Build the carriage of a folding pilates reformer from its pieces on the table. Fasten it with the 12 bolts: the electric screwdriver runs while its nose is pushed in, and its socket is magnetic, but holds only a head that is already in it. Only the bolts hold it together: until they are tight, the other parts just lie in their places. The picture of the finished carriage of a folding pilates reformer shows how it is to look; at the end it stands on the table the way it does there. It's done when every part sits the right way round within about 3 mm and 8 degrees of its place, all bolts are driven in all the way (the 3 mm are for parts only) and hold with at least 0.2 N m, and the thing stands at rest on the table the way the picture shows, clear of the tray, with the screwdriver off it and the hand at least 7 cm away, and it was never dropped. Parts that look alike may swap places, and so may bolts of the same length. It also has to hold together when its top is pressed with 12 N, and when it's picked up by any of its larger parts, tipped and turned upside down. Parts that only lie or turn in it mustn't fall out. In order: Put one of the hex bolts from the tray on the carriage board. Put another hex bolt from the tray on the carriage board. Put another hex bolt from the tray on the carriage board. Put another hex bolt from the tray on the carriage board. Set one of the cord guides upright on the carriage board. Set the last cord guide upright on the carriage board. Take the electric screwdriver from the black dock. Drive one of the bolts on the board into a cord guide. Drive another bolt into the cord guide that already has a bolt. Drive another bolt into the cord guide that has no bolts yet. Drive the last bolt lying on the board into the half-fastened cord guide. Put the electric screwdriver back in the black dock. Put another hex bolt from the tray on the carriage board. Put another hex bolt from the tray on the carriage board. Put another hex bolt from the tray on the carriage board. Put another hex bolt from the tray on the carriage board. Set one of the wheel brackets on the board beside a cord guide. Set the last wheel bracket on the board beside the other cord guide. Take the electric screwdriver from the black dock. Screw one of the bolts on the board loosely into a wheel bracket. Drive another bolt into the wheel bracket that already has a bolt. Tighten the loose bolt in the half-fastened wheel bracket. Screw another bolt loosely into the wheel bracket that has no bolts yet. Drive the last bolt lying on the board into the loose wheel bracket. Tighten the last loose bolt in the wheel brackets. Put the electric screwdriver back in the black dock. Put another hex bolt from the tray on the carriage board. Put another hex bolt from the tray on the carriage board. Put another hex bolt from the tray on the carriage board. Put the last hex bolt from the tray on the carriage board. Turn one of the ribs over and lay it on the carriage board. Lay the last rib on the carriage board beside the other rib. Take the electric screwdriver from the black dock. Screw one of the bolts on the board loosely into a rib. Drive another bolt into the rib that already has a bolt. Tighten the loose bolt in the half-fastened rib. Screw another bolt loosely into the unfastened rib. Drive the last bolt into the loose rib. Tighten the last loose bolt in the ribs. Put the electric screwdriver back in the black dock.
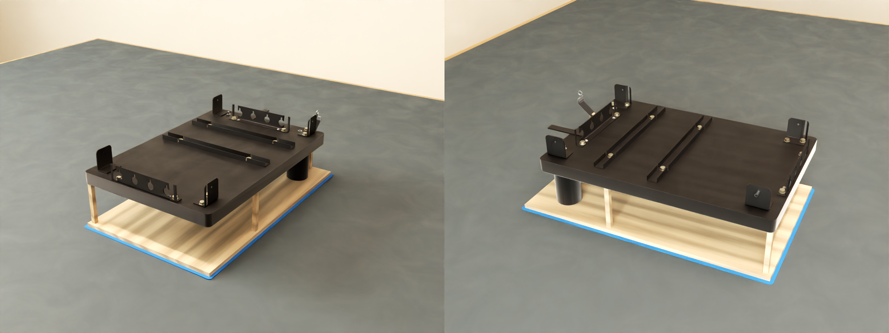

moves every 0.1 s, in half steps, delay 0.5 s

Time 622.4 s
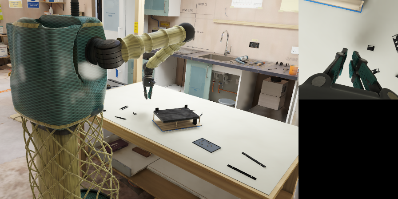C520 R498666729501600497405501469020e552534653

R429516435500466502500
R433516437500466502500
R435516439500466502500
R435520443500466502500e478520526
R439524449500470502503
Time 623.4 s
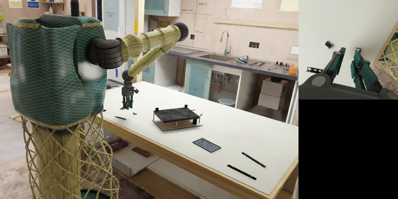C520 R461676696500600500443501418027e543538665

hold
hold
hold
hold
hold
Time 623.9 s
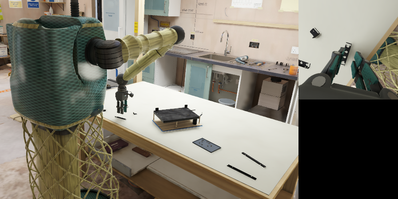C520 R454681690500600501453501412030e540541668

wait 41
R500502500
R498506502
R498512508
R498518514
R496524516
R496528518
R498528516
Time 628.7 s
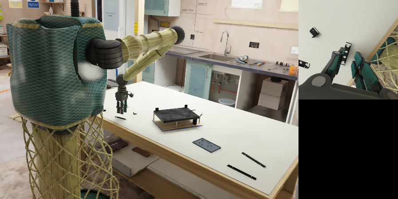C520 R454681690500600501453500412030e540542668

R498522512
R498516506
R500510502
hold
hold
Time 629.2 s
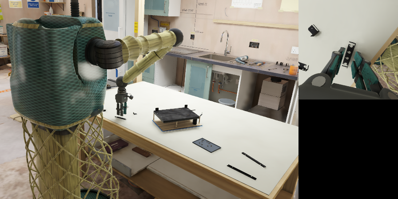C520 R454687694500600500453500412030e538547671

hold
hold
hold
hold
hold
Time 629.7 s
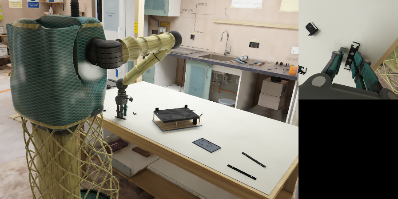C520 R454690695500600501453500412030e537549672

R500502500
hold
R498502500
R498504498
hold
R498502496
R496504494
hold
R498502496
R498504496
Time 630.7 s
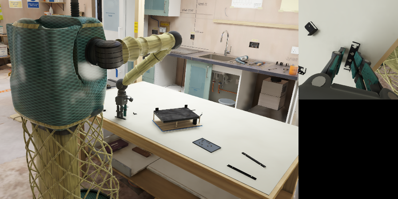C520 R453691695500600501453500412030e537549672

R498506498
R498504500
R498502498
R498500498
R498498498500500500494
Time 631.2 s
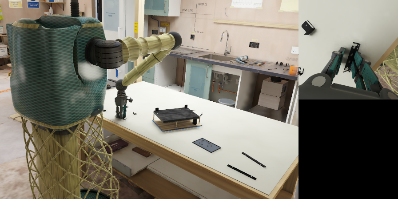C520 R453692694500600501453500412030e537551672

R498498498
R496500496500500500487
R496500494
R496500492500500500495
R496500492
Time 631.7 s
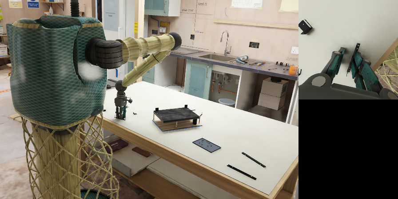C520 R452693694500600501453501412030e537551672

R498500494
R498498496
R498496496
hold
R500500500500500500503
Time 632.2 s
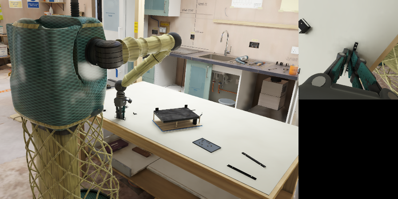C520 R452693692500600501453501412010e536552672

hold
R500500500500500500496
hold
hold
hold
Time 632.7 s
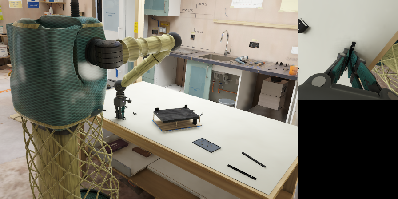C520 R451692691500600501453501412010e537551672

hold
hold
hold
hold
R500500500500500498493
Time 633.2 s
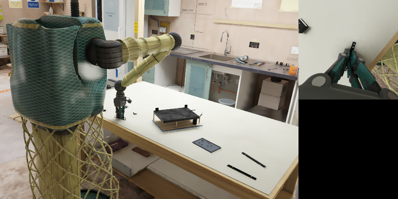C520 R451692691500600501453501412007e537551672

hold
hold
hold
hold
hold
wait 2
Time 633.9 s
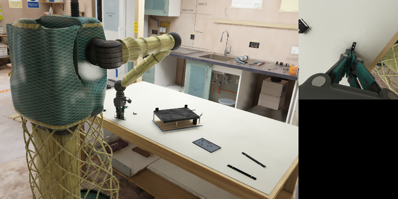C520 R451692691501600501453501412000e536551673

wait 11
R498498500
R498492500
R500486500
R502482500
R502478500
R500480500e508488492
R498482500
hold
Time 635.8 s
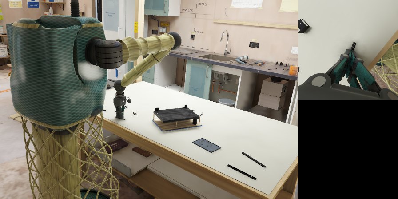C520 R451691691500600501453501412000e536550673

hold
R500500500
hold
hold
hold
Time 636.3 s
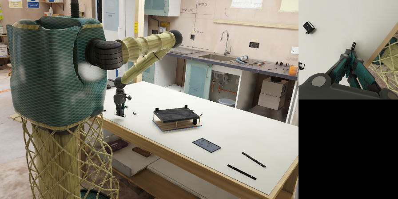C520 R451686691501600501453501412000e537547671

hold
R498500500e514516490
Re530538478
Re536548472
Re530542474
hold
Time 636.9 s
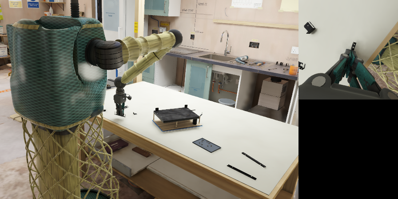C520 R451686691501600501453501412000e537547671

hold
hold
hold
hold
hold
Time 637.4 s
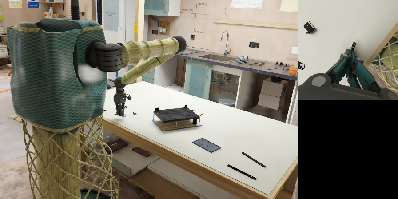C520 R451686691500600501452501412000e544556665

hold
hold
hold
R504498498500496500500
R510496496500490500500
R520492492500478500500
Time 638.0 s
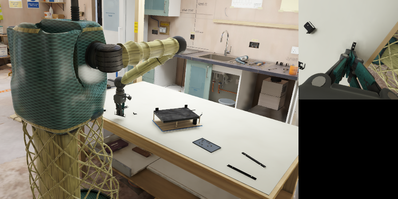C520 R451686691501600501453501412000e544556665

R530488488498468500500
R540486485498458500500
R548484485500452500500
R550482485500450500500
R550482485498448500500e518452470
R550484485498448500500
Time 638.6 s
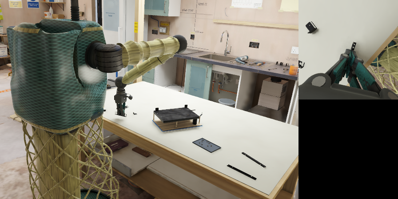C520 R455685690500600501464501407000e545551663

R550484483500448500500
R550482483500450500500
R550482485498450500500
R550484485498448498500
R552484485500448498500
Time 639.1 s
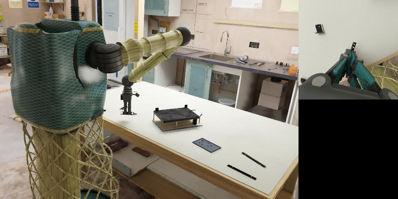C520 R468681686500600500510500401000e550538655

R552484483500450500500e508458468
R552482483500448500500
R550482483500448498500
R548482481498450498500
R548482483498450500500e498458472
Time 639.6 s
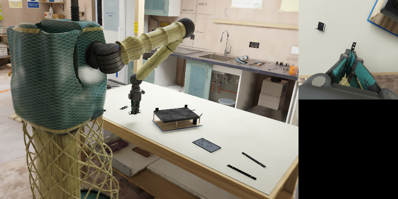C520 R482676681500600500557500417000e552524648

R550484485500448500500
R554484483500448498500
R552482483500448498500
R550482483498448500500
R552482483498448500500e496466472
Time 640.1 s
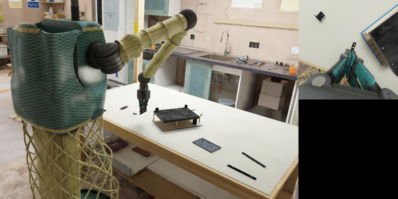C520 R496671676500600500589500454000e552512639

R550486485500452498500
R544492485500454498500
R536500490500464500500
R524506494500476500500
R512510498500486498500
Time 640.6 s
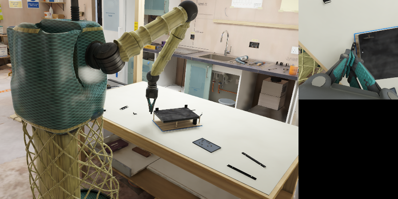C520 R510667671500600500600500502000e550501631

R504512500500494498500
R500508500
hold
hold
hold
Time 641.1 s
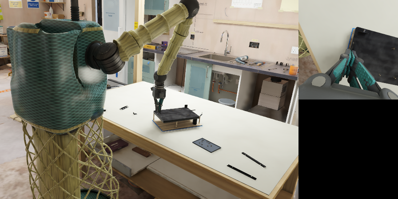C520 R520666668500600500594500535000e551500628

hold
hold
hold
hold
hold
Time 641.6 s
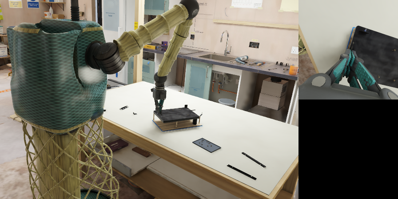C520 R520668668501600500593499537000e551500629

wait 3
R500504500
R500508500
R500510502
R498510502
R498510502
R500510502
R500510502498500500500
R500508500
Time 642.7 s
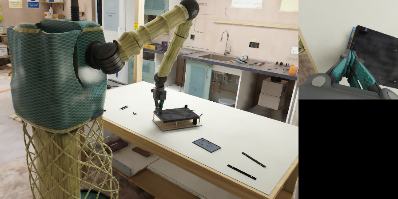C520 R520669668501600500593499537000e552502630

hold
R498500500
hold
hold
hold
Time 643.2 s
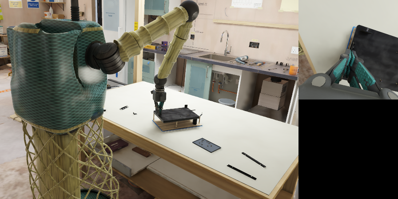C520 R520672668501600499593500537000e552504632

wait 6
R500500500
R500504502
R500506502
R500506500
R500506500
hold
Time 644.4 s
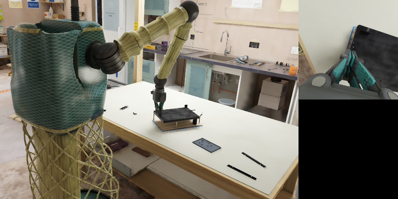C520 R520672668501600499593500537000e552504632

hold
R500504500
R500504500500500500500
hold
hold
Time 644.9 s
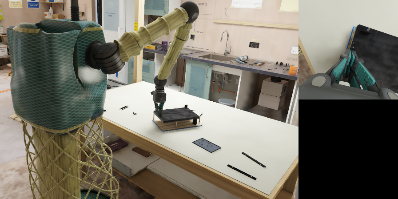C520 R520673669501600500593500537000e552506633

hold
R500506500
hold
hold
hold
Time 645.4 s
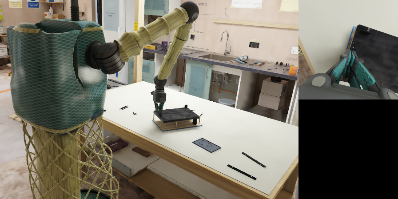C520 R520673669501600500593499537000e552505633

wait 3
Re425464579
hold
R498504500
R500504498500500500514
R500502498500500502503
